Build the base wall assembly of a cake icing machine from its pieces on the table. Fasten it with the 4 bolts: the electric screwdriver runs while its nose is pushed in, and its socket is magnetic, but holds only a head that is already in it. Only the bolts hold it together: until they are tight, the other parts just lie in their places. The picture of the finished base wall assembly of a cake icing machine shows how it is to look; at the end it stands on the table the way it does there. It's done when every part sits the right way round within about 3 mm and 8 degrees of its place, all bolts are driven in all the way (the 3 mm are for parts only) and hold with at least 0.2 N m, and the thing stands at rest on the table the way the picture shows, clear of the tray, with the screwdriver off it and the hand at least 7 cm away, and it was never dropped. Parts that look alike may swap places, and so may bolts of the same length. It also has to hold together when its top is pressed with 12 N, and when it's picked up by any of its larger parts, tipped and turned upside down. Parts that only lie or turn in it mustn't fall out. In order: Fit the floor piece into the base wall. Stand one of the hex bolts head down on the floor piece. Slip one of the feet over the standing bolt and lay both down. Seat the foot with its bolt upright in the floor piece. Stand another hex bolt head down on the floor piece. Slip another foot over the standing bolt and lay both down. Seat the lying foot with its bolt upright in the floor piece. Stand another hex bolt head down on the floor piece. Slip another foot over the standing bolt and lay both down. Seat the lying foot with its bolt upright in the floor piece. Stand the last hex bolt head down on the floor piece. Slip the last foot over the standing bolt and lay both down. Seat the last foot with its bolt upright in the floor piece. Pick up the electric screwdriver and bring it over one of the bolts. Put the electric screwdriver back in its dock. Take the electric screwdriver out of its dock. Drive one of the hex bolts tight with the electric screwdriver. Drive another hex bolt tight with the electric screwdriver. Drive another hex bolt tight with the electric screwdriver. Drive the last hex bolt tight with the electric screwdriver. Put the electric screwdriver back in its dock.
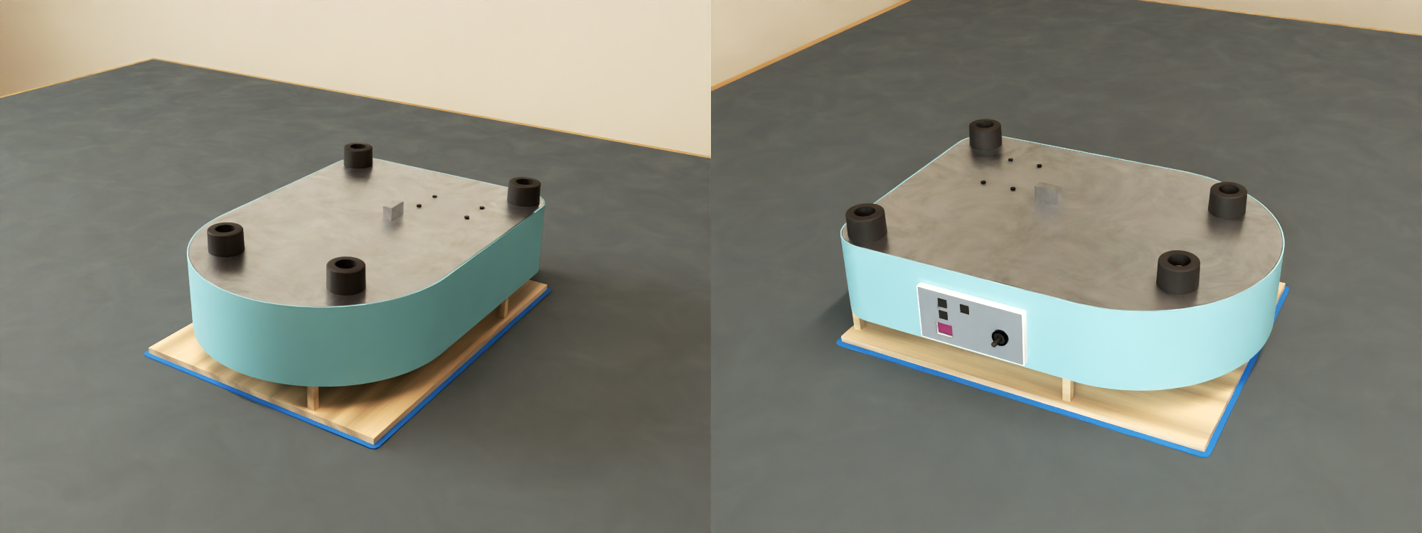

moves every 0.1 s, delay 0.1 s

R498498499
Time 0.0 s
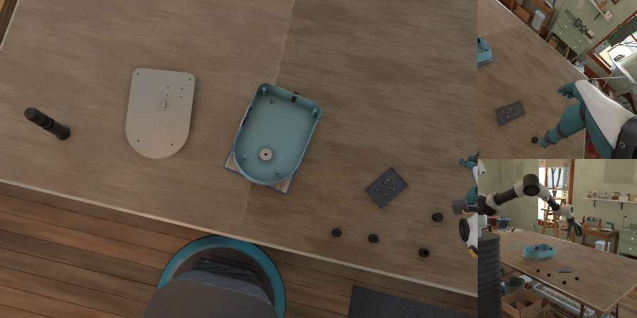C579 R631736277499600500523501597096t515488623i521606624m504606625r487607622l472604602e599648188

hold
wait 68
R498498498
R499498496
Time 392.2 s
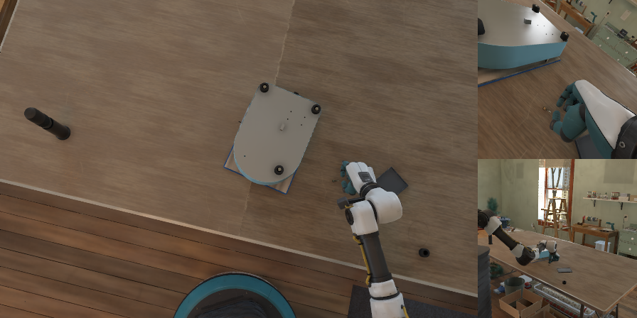C579 R579807291482598498494501600002t518534606i518560608m507543574r490540566l479540559e591757187

hold
hold
hold
hold
hold
hold
hold
hold
hold
R500498499
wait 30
R497500499
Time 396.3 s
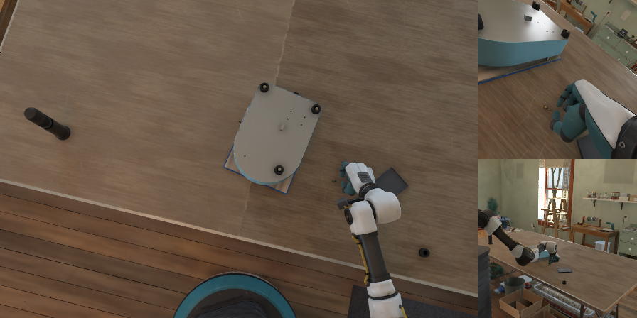C579 R580809291482598498494501600002t518534606i518560608m507543574r490540566l479540559e590758187

R496501500
R495502500
R495502500
R495503499
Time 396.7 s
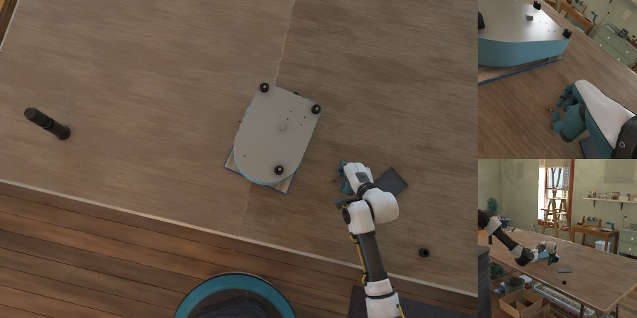C579 R578810291482598498494501600002t518534606i518560608m507543574r490540566l479540559e589758187

R496503499
R496503499
R497503499
R498503499
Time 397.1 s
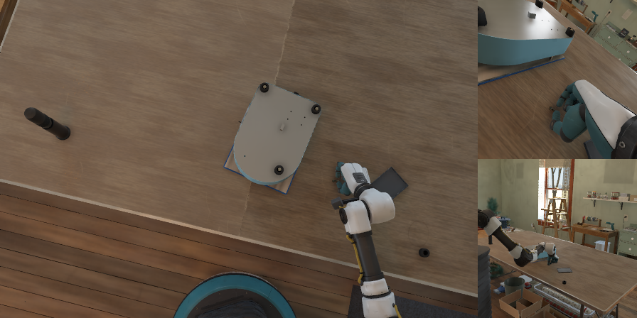C579 R577812291482598498494501600002t518534606i518560608m507543574r490540566l479540559e587760187

R499502498
R499501498
R500501498
R500501499
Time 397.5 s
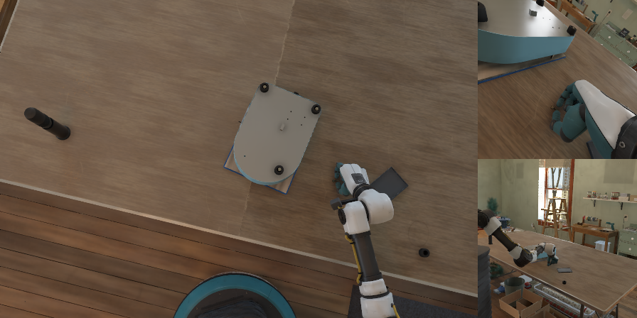C579 R577813291482598498494500600002t518534606i518560608m507543574r490540566l479540559e586761187

R500502499
R499501499
R499498499
hold
hold
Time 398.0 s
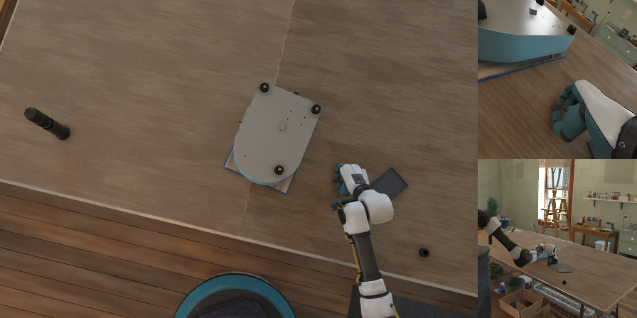C579 R577814291482598499494500600002t518535606i518560608m507543574r490540566l479540559e586761187

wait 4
R499499499
R499500499
Rt500501500i500499500
Rt500504499i500497499m500500499r500501499l500500499
Rt500506498i501495498m500500497r500500497l500500497
R499500499
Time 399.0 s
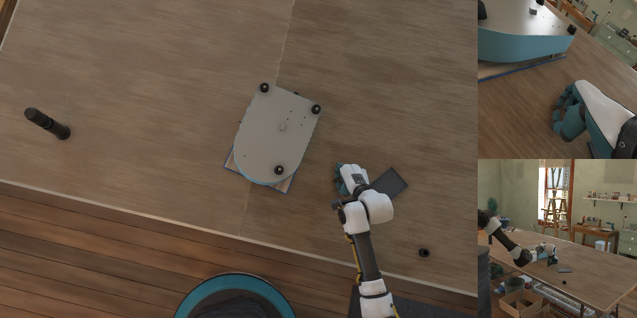C579 R577814291482598499494500600000t518536606i518559607m507543574r490540565l479540559e586761187

Ri501497499m500500497r500500497
Rm500500497r500500497l501501498
Ri500498500m500500497l501501498
Rt500502499i500497499m500500497r500500497l500501498
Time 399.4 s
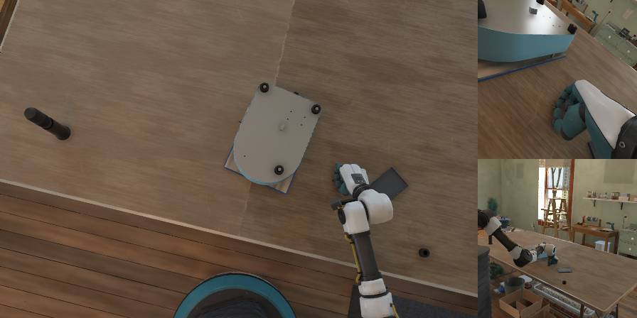C579 R577814291482598498494501600000t518540604i519555606m507543570r490540562l479540556e585761187

Rm500500497l500500498
Rt501503499m500500497r500501497l500500498
R499499498i501497499m500500497l500500498
Rm500501498
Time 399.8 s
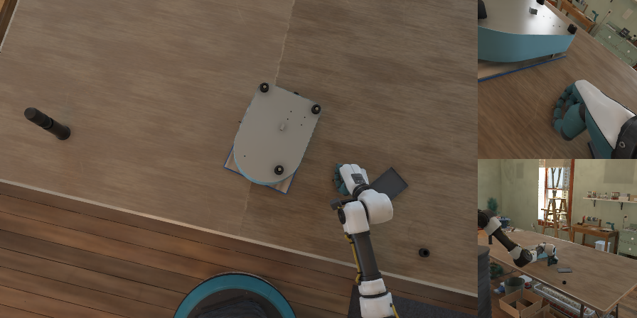C579 R577814291482598498494501600000t518540604i519555606m507543566r490540559l479541553e585761187

Rm500501498r499501499l500501499
R499498499t501506497i501493497m500501500r499502499
R499495500t501507496r500501500
R499491500t501508496i501492496m500500502l500500501
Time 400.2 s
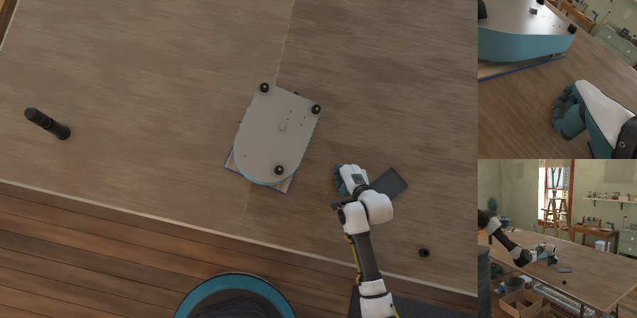C579 R577814291482598498494501600000t518540605i520555606m507544563r490542557l478541552e586761187

R499486500t501509495i501491495r500500501
R499484499t501510495
R500485499t501511494i502490494
R500489499
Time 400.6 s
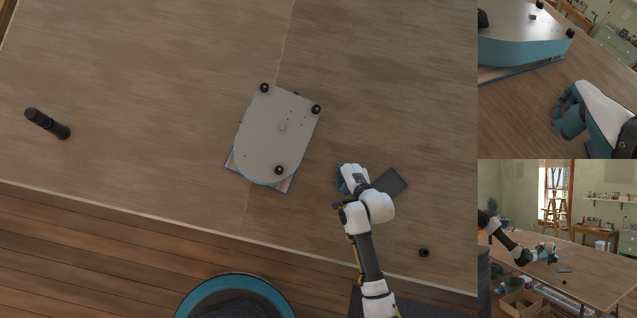C579 R576810291482598498494500600000t518540605i519554607m507544565r490542558l478541552e587760187

Rt502512493i503489493
Ri503488493m500500499
R499498499t502513492i503488492r500500499
Ri503487492l500500499
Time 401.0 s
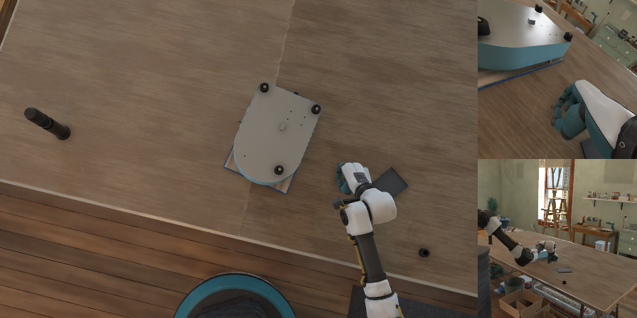C579 R577808291482598498494501600000t518541605i519554607m507544565r490542558l478541552e589759187

Rt502514491i503487491m500501499r500501499
hold
Rt502515490i503486490r500501499
Rt502515491m500500499
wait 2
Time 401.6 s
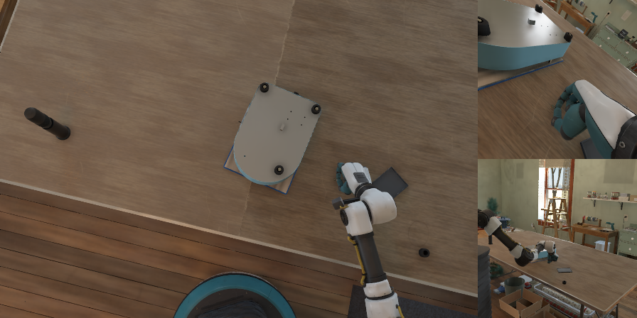C579 R577808291482598498494501600000t518541605i519554607m507545564r490543556l478541552e589759187

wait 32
Rt502514491
hold
hold
hold
hold
hold
hold
Ri503485489
R499496499
R499486499
R499474499
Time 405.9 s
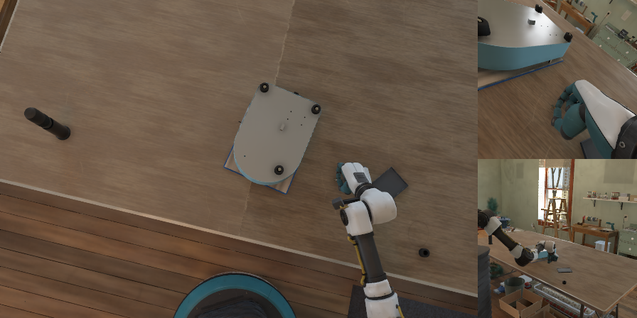C579 R577808291482598498494501600000t518541606i519554607m507545563r490543556l478541551e589759187

R496460500501499499500
R492454501503497497500
R482461506506493493500
R474475510508490490500
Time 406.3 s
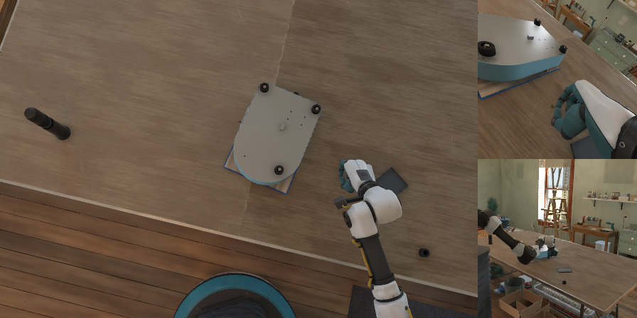C579 R575795291484599500493499600000t518541606i519554607m507545563r490543556l478541551e594753187

R469487513509488489500
R469491514510487488500
R469493513511487488500
R470493512511487488500
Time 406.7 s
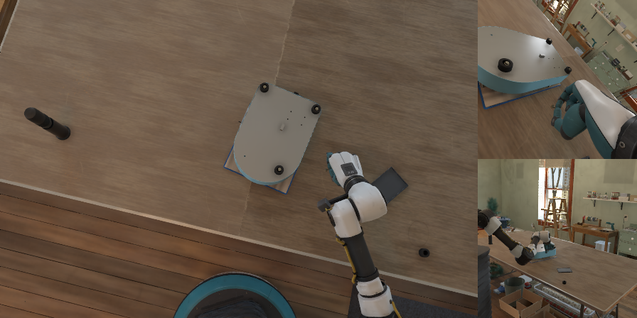C579 R565788297498599511476489597000t518541606i519554607m507545563r490543556l478541551e584760191

R471493512511487488500
R472493512510487488500
R472494512510488488500
R471495512511487488500
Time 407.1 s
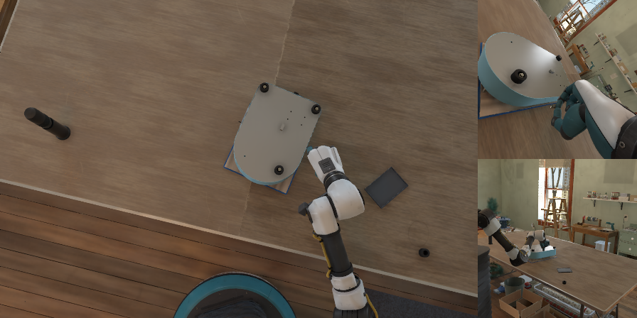C579 R554785303511596526457481588000t518541606i519554607m507545563r490543556l478541551e571767194

R470494512511487488500
R471494511510487487500
R472494512510488488500
R472495512511487488500
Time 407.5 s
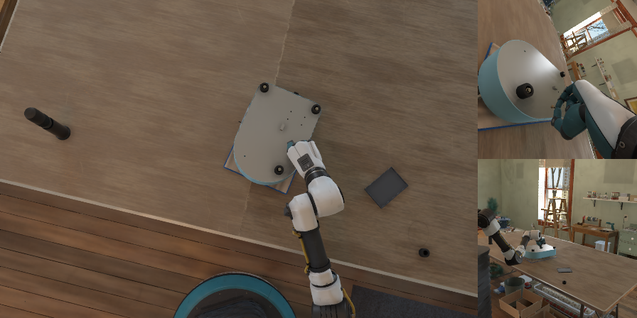C579 R543783309520589542439479576000t518541606i519554607m507545563r490543556l478541551e557771197

R472495512511487488500
R471495512511487488500
R472495512510487488500
R473494512510487488500
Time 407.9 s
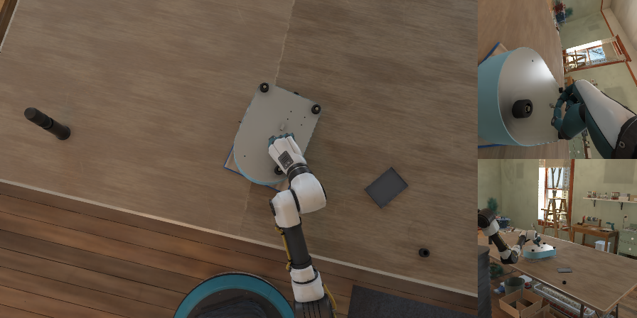C579 R533782315526577558423480560000t518541606i519554607m507545563r490543556l478541551e546772198

R473494512511487488500
R473494512511488488500
R473495511510488488500
R473495512510487488500
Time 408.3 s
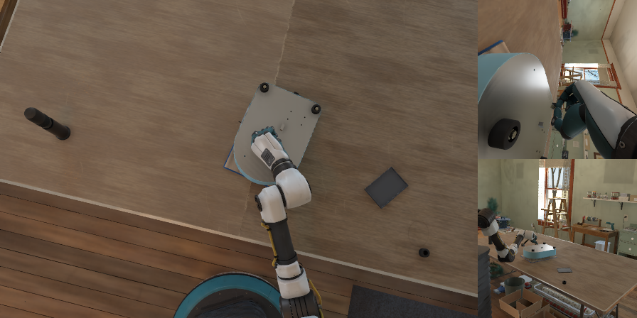C579 R522780321526564573411487543000t518541606i519554607m507545563r490543556l478541551e538771201

R474496512510487489500
R476498511509489490500
R484505507506493493500
R491510503503496496500
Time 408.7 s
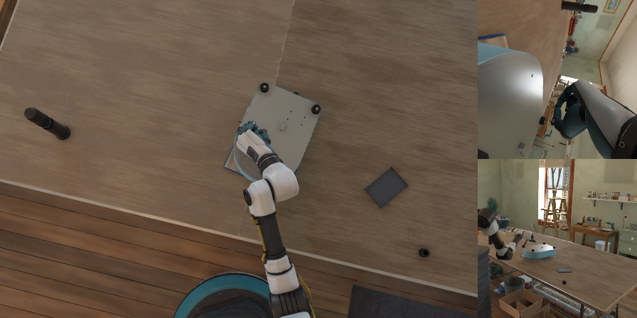C579 R512778327522550584404497527000t518541606i519554607m507545563r490543556l478541551e531769204

R497508500
hold
hold
hold
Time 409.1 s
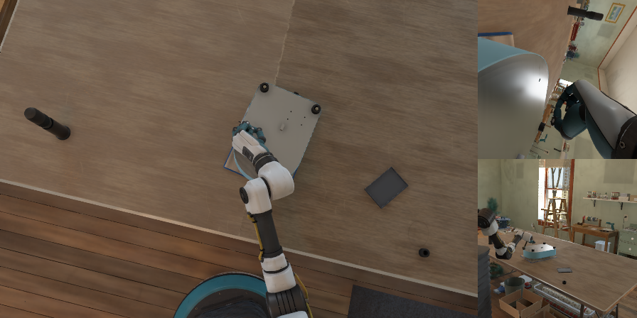C579 R509782328520547586403500523000t518541606i519554607m507545563r490543556l478541551e530769204

hold
R500498499
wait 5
R499499499
R500502499
R500507499
R501509499
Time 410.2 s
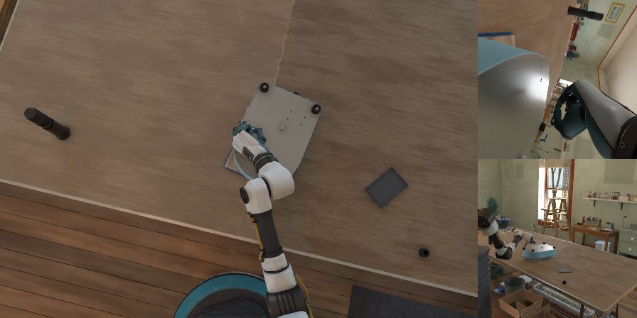C579 R509782328520547586403500523000t518541606i519554607m507545563r490543556l478541551e530769204

R500509499
R500506499
R499504499
hold
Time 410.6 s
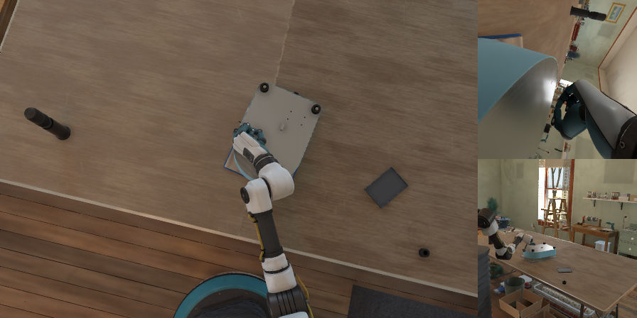C579 R510786328520547586403500523000t518541606i519554607m507545563r490543556l478541551e530769203

Rt502511493i503488491
Rt501504498i501495497
Rt500499500i500501500
R500498499t500497500i500503500
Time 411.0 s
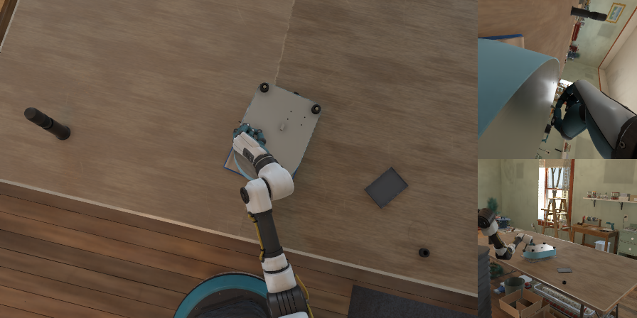C579 R510787328520547586403500523000t518540606i519554607m507545563r490543556l478541551e530769203

Rt500495501i500505500
Rt500492501i499508500m500499505r500500503l501499503
Rt500493501m500498507r500498506l500499503
Rm500498508r500499504
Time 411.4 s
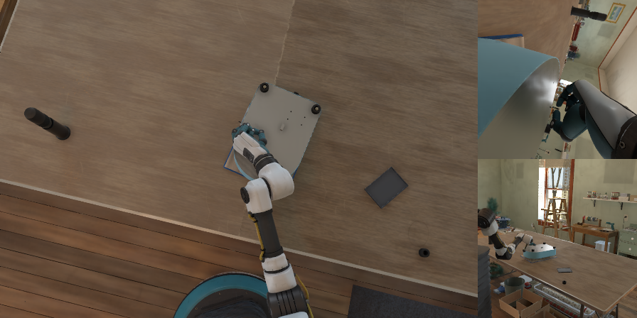C579 R510787328520547586403500523001t518536606i519559607m507545564r490543557l478541552e530769203

Rm499500506r500497504l501498503
Rm499501504r500498504l501498503
R499497499l501499503
R499491499
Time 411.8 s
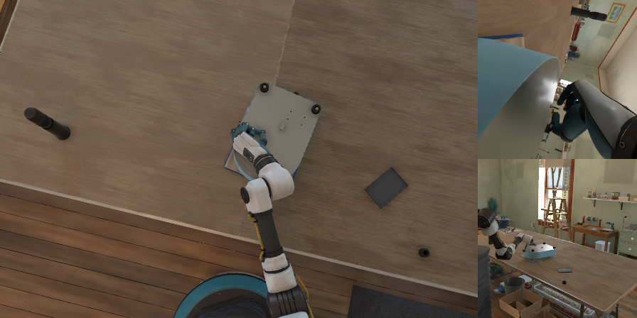C579 R510787328520547586403500523007t518531607i518563607m506544573r490540564l479539557e530769203

R499484499m500500501r500501502l500500502
R500480499499500501500
R500480499496500501500
R500483499491500502500
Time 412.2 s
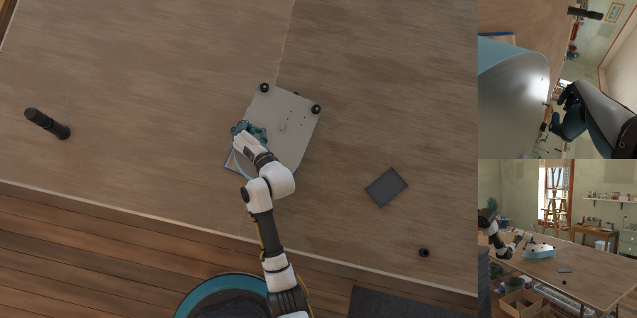C579 R510783328520547586403500523007t518531607i518563607m506544574r490540566l479539559e530769204

R499485500487500503500
R499487501484500504500
R500488501482500504500
R500488501483500504500
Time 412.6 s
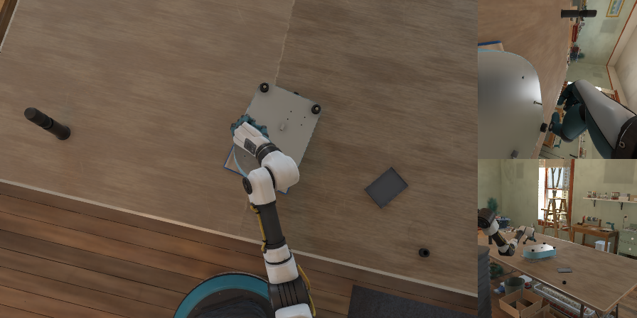C579 R510777328518563575403500523007t518531607i518563607m506543574r490540566l479539559e531764210

R500488500484500504500
R499490499488499503500
R499492499492499502500
R499496499495500501500
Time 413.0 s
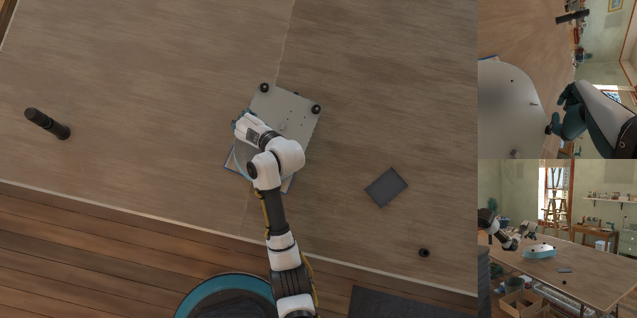C579 R510775328514577563403499523007t518531607i518563607m506543574r490540566l479539559e531756218

hold
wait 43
Rt500499501i499501503
Rt500492510i497510513
Rt500478517i497527518
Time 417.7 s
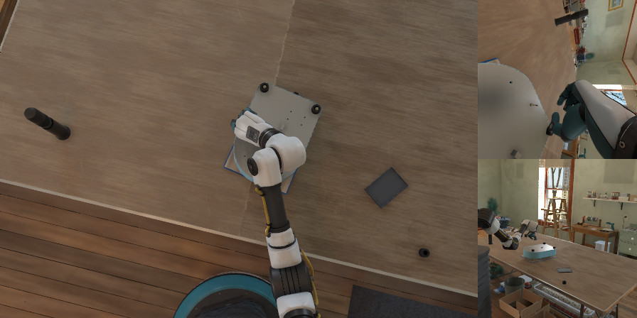C579 R510774328514580559403500523007t518531607i518563607m506543574r490540566l479539559e531755220

Rt500467516i497536512
Rt498469507i500529503
Rt498479500i501515498
Rt497489497
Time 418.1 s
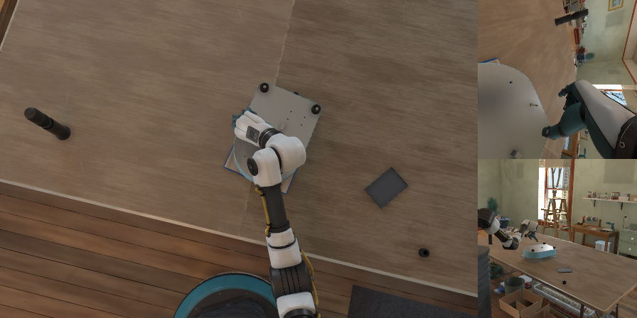C579 R510774328514580559403500523058t518499626i514601625m506544574r490540566l479539559e531755220

Rt499495498
hold
hold
hold
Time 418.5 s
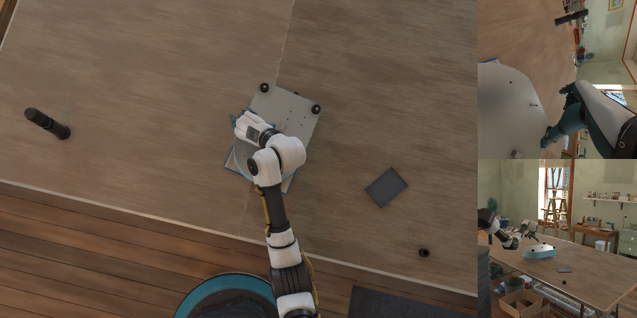C579 R510774328514580559403500523071t515488623i515605624m506544574r490540566l479539559e531755220

R503498497500502500500t500501501
R510499492500505499500
R519502486500510499500t500502501i500498501
R527503479501515499500
R533504475501518499500t500503501
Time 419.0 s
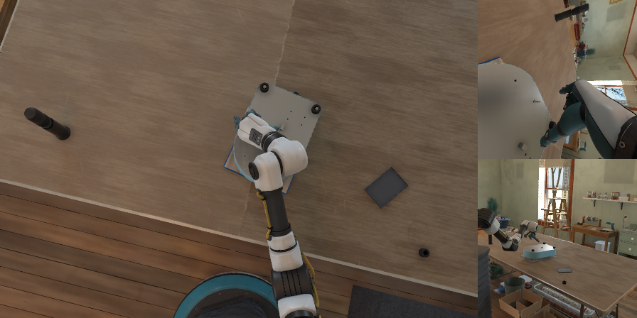C579 R514775325518579558404500530069t515489624i515605624m506544574r490541566l479539559e533758217

R536504473500520498500i500498501
R536505472500521498500i500496501
R535506471500521498500t500508502i500489503m500500499r500500499l500501499
R535506471500521498500t500515503i500484503m500500497r500500497l501501498
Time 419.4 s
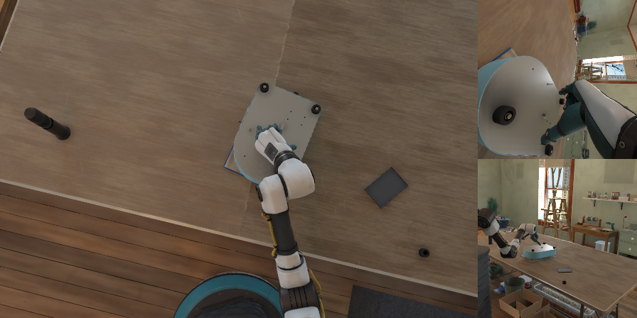C579 R528777315534579551416501554065t515492624i515601625m506544574r490541566l479539559e538767207

R535505473500520498500t500526503i501476502l501500497
R536506473500521498500m500500497r500500497l501500497
R538506472500521498500t500520500i501481499m500500497r500500497
R538506472500521498500t500485498i499515498m500500502r500500502l499500503
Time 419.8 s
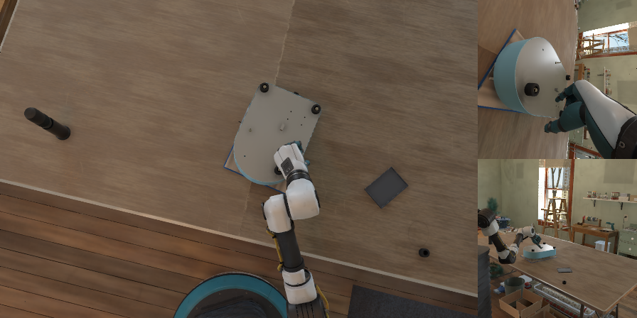C579 R543780304549578540434503575030t515515628i516576629m506544571r490540563l479539556e544773197

R538505473500521498500t500480497i499522497m500500502r500500502l499500503
R537504474500520498500t500485497i499517497r500500503
R537505474500521498500t500494498i500507498m500500503r500500502l500500502
R538505474500521498500i500500499
